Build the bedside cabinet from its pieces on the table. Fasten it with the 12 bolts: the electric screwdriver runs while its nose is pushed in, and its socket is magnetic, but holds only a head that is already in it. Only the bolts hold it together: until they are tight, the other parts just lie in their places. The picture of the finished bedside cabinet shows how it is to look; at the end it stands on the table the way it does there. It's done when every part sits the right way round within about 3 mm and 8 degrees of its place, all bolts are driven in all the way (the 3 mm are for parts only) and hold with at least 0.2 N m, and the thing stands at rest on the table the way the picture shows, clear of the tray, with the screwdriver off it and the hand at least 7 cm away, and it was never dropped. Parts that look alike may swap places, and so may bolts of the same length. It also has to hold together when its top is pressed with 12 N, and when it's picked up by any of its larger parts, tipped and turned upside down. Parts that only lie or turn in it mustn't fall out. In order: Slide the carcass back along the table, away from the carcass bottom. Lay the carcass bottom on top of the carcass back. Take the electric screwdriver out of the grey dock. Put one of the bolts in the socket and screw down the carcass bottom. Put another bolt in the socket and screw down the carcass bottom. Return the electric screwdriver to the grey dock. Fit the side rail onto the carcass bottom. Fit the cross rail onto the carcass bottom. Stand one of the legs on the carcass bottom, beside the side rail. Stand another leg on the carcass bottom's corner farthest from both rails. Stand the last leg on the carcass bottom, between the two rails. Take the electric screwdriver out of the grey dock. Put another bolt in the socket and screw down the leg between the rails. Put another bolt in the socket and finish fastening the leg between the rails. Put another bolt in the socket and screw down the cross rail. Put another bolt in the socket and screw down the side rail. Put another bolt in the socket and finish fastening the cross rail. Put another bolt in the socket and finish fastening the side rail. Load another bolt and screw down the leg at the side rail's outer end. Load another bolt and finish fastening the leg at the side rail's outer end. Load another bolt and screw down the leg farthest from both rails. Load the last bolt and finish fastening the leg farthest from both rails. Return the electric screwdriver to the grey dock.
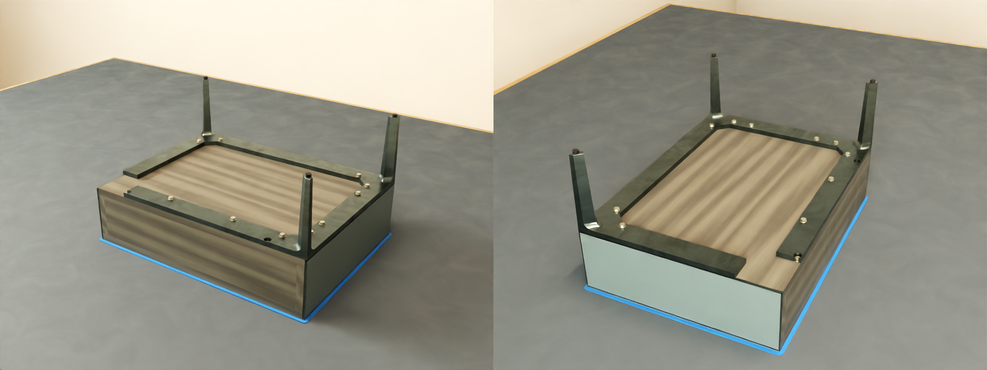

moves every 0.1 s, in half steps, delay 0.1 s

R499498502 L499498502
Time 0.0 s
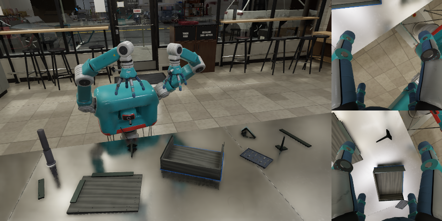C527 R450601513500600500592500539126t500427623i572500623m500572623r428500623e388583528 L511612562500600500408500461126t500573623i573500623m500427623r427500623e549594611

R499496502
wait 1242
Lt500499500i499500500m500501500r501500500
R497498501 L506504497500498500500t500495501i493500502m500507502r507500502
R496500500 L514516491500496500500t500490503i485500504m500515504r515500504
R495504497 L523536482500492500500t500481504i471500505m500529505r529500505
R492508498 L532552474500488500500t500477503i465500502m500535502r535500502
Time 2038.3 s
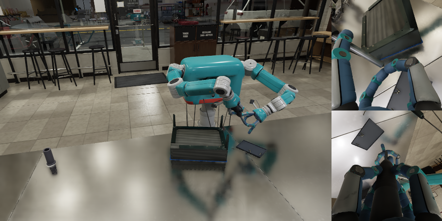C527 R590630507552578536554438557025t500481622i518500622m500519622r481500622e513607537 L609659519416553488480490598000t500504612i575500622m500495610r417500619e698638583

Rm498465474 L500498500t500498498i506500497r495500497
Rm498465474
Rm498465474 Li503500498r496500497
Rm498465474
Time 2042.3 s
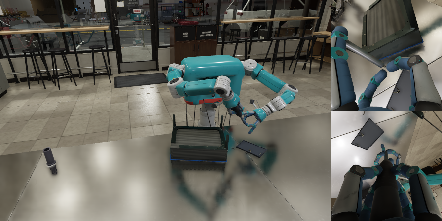C527 R590630507552578536554438557025t500481622i518500622m500519622r481500622e513607537 L609660519416553488480490597010t500512611i582500618m500489610r414500617e698638583

Rm498465474 Li512500491m500497501r492500494
Rm498465474 Li514500490
Rm498465474 Li516500486r497500497
Rm498465474 L499492502495502502500i518500484r497500497
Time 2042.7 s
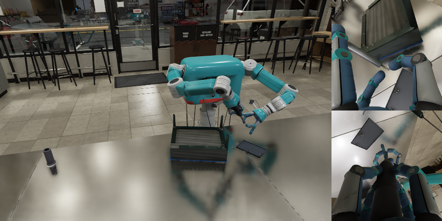C527 R590629506552577536554438557025t500481622i518500622m500519622r481500622e513607537 L609660519416553488480490597014t500514611i586500617m500487611r408500612e698638583

Rm498465474 L499492502492504503500i518500483r497500497
Rm498465474 L497492501492504503500i518500483r498500498
Rm498465474 L497492501492502503500i517500484r498500498
R499494502m498465474 L503500504i503500497
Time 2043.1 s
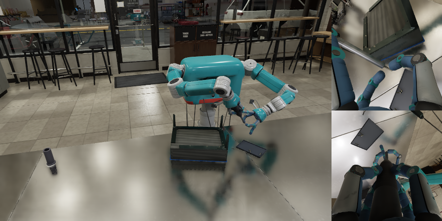C527 R590630507552578536554438557025t500481622i518500622m500519622r481500622e513607537 L609659519415551487482495598014t500514611i600500605m500486611r409500613e698639583

R498490499m498465474 L504502505i496500504
R496488498m498465474 L506504505i494500506r496500497
R494486499m498465474 L506506505
R493482496m498465474 L505508507
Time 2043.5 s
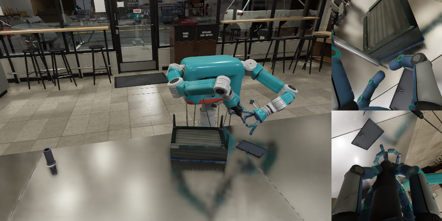C527 R589629506551578536554438557025t500481622i518500622m500519622r481500622e513607537 L610661520415551487482496598014t500514611i597500607m500486611r408500613e699640584

R491480495m498465474 L507508508r497500497
R489478494m498465474 L510510507503498499500r497500497
R487480500496496503500m498465474 L511510506510492498500r497500497e506492505
R486490510489490508500m498465474 L508510497525480495500
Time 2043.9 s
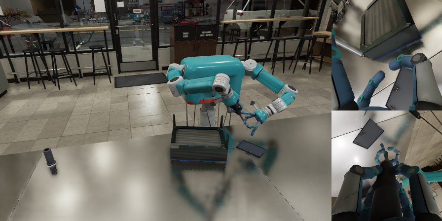C527 R587625505551578536554439558025t500481622i518500622m500519622r481500622e513604537 L612663521416552486480493598014t500514611i597500608m500486611r407500612e700640586

R484500521485484512500m498465474 L506508492539468493500t500499500r498500498
R485506528482482518500m498465474 L507510490547462493500r498500498
R487508529479480518500m498465474 L508510489548460491500
R488508532477478518500m498465474e486484502 L509508487550458490500r498500498
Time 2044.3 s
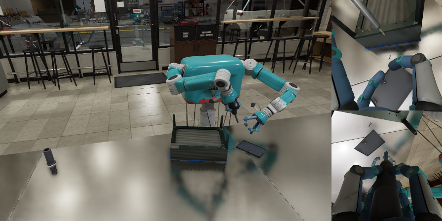C527 R584627510536588530551454573025t500481622i518500622m500519622r481500622e510602537 L614666518423561483454464581013t500513611i597500608m500486611r408500612e700634583

R485508533479478518500m498465474 L507506486550458490500m500501500r495500496
R483508532479478518500m498465474 L509508487550458490500
R485508533479478518500m498465474 L509510487550458490500
R487508534479478518500m498465474 L509508487549458492500
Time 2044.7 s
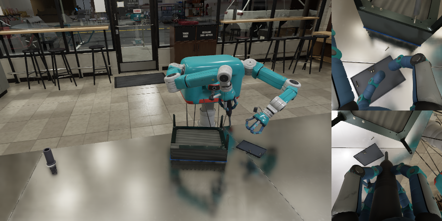C527 R580631516519596520543474587025t500481622i518500622m500519622r481500622e508599537 L616669515433573486430444544013t500513611i597500608m500487611r405500610e698627578

R487508534479480518500m498465474 L511508488548456491500t500499500
R486508531479480518500m498465474 L510510489541452490500
R488508528481482515500m498465474 L507510490537448490500
R492510523487486511500m498465474 L507510490533446488500
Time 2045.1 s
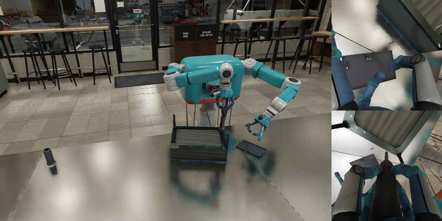C527 R577633522504600506531493595025t500481622i518500622m500519622r481500622e507597537 L618672512442581489419442497012t500512611i597500608m500487611r404500609e694623574

R496510516492492507500m498465474 L508508489533444488500m500501500
R498512508496496503500m498465474 L509508487533444488500
R498510504m498465474 L509508487533444488500
Rm498465474 L509508487533444488500
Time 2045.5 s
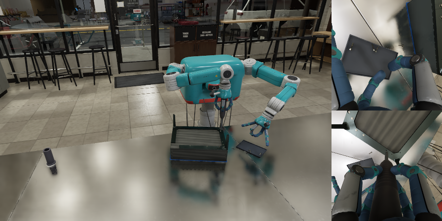C527 R576637524501600502527498596025t500481622i518500622m500519622r481500622e506598537 L621675509455589489426456450011t500512611i597500608m500488611r404500609e690619571

Rm498465474 L508508489532444490500i499500501m500502499
R501496503m498465474 L508508489532444490500m500501500
Rm498465474 L506508488529444488500
Rm498465474 L507510486523442487500
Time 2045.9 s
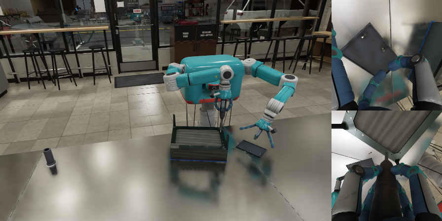C527 R577637524501600502527497596025t500481622i518500622m500519622r481500622e506598537 L623677506466594494453478415010t500512611i596500609m500489611r404500609e684616566

Rm498465474 L509510487516438486500m500501500
Rm498465474 L510510489514438487500t500497498i498500502m500505497r501500501
Rm498465474 L510506489512438486500t500499500i501500500m500500501r499500499
Rt499526483m498465474 L508508489513436484500m500499501e469484486
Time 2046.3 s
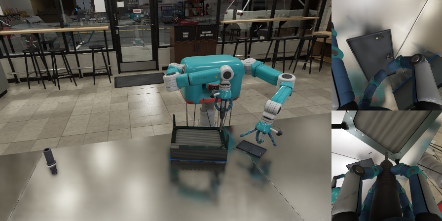C527 R577637524501600502527497596025t500481622i518500622m500519622r481500622e506598537 L625680503479598493496491400006t500510610i596500609m500491610r405500609e679614564

Rm498465474 L508508489512436486500t500500501r499500499
Rm498465474 L508508489514438487500m500499500
Rm498465474 L508508489514440487500
Rm498465474 L506508489511442488500
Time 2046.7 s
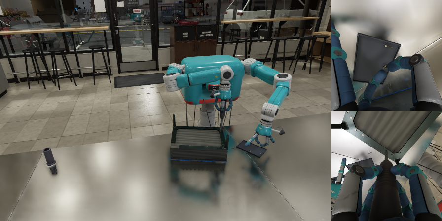C527 R577637524501600502527497596025t500481622i518500622m500519622r481500622e506598537 L627683500492600496542500409008t500511611i595500610m500490611r405500610e671612561

Rm498465474 L506508489508452489500
Rm498465474 L504504493506466492500
Rm498465474 L501500498505480496500
Rm498465474
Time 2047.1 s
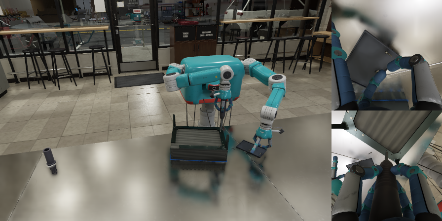C527 R576637524501600502527497596025t500481622i518500622m500519622r481500622e506598537 L628685498499600501565501424008t500510611i595500610m500490611r405500610e664613559

Rm498465475 L501498503
Rm498465475
Rm498465474
Rm498465474
Rm497465475
Rm497465475
Rm497465475
Rm497465475
Rm497465475
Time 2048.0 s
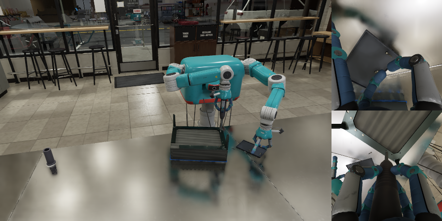C527 R576637524501600502527497596025t500481622i518500622m500519622r481500622e506598537 L628685498499600501565501424008t500510611i595500610m500490611r405500610e664614559

Rm497465475
Rm497465475
Rm497465475
Rm497465475
Rm497465475
Rm497465475
Rm497465475
Rm497465475
Rm497465475
Rm497465475
Rm497465475
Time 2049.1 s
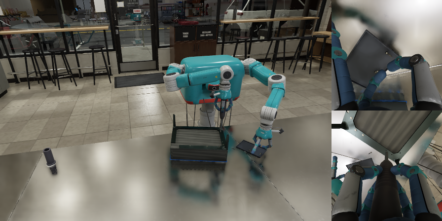C527 R577637524501600502527497596025t500481622i518500622m500519622r481500622e506598537 L628685498499600501565501424008t500510611i595500610m500490611r405500610e664614559

Rm497465475
R499496502m497465475
R500498500m497465475
R498500499m497465475
Rm497465475
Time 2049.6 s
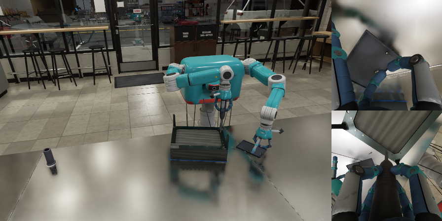C527 R576638523501600503527497596025t500481622i518500622m500519622r481500622e506599537 L628685498499600501565501424008t500510611i595500610m500490611r405500610e664614559

R499498502m497465475
R501498503m497465475
R500500504m497465475
Rm497465475
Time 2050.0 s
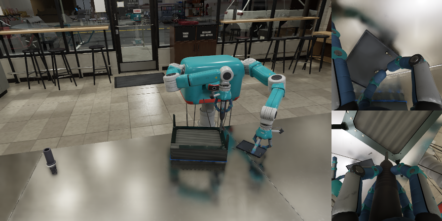C527 R576638523501600503527497596025t500481622i518500622m500519622r481500622e506599537 L628685498499600501565501424008t500510611i595500610m500490611r405500610e664614559

R499500502m497465475
R499502502m497465475
R499504502m497465475
R499502502m497465475
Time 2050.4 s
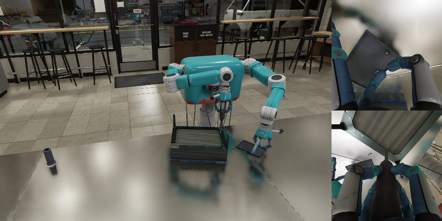C527 R576640523501600503527497596025t500481622i518500622m500519622r481500622e506600537 L628685498499600501565501424008t500510611i595500610m500490611r405500610e664614559

R499502502m497465475
R499502502m497465475
R499500502m497465475
Rm497465475
Rm497465475
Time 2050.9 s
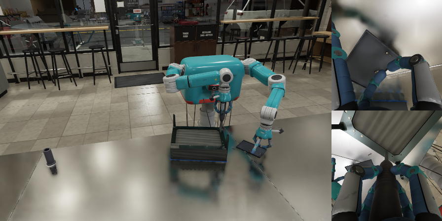C527 R576641523501600503527497596025t500481622i518500622m500519622r481500622e506600537 L628685498499600501565501424008t500510611i595500610m500490611r405500610e664614559

R499496502m497465475
Rm497465475
Rm497465475
Rm497465475
Rm497465475
Rm497465475
Rm497465475
Rm497465475
Rm497465475
Rm497465475
Rm497465475
R499498502m497465475
R501502503m497465475
R500508504m497465475
R498510504m497465475
R499508502m497465475
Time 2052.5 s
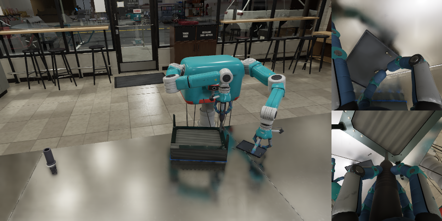C527 R576641524501600502527498596025t500481622i518500622m500519622r481500622e506601537 L628685498499600501565501424008t500510611i595500610m500490611r405500610e664614559

Rm497465475
Rm497465475
Rm497465475
Rm497465475
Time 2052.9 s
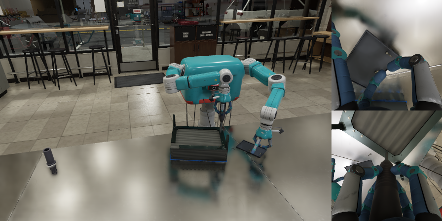C527 R576642523501600502527498596025t500481622i518500622m500519622r481500622e506601537 L628685498499600501565501424008t500510611i595500610m500490611r405500610e664614559

R499506502m497465475e503518499
R499510502m497465475
Rm497465475
R499510502m497465475
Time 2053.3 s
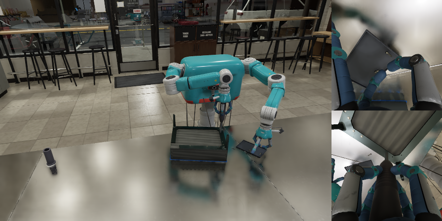C527 R576642523501600502527498596025t500481622i518500622m500519622r481500622e506603537 L628685498499600501565501424008t500510611i595500610m500490611r405500610e664613559

R499510502m497465475
R499512502m497465475
Rm497465475
Rm497465475
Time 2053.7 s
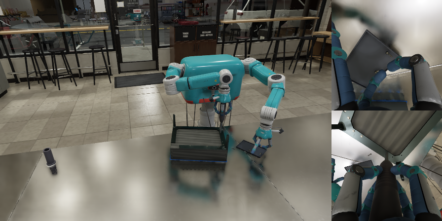C527 R576642523501600502527498596025t500481622i518500622m500519622r481500622e506603537 L628685498499600501565501424008t500510611i595500610m500490611r405500610e664613559

Rm497465475
Rm497465475
Rm497465475
Rm497465475
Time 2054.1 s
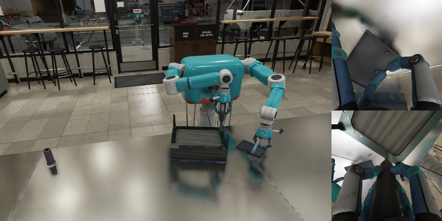C527 R576643523501600502527498596025t500481622i518500622m500519622r481500622e506603537 L628685498499600501565501424008t500510611i595500610m500490611r405500610e664613559

Rm497465475
R499510502m497465475
Rm497465475
R499512502m497465475
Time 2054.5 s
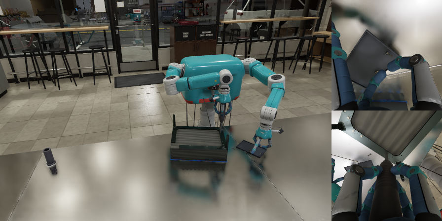C527 R576643523501600502527498596025t500481622i518500622m500519622r481500622e506603537 L628685498499600501565501424008t500510611i595500610m500490611r405500610e663613559

Rm497465475
Rm497465475
R499510502m497465475
Rm497465475
